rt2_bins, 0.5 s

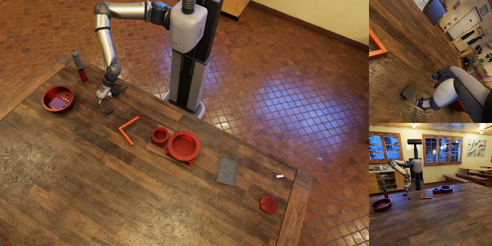R 539 -210 88, -1 0 -100, 96 -28 0, 33, tips 13 8 104, 13 70 105, 5 37 62, -9 34 56. Base. Camera 1057 437 1168, -50 -17 -85, -47 88 10

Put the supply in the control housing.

0 129 129 111 128 128 128 150 128 128 128 128 128 128 128 128 128 128 128 128 128 128 128
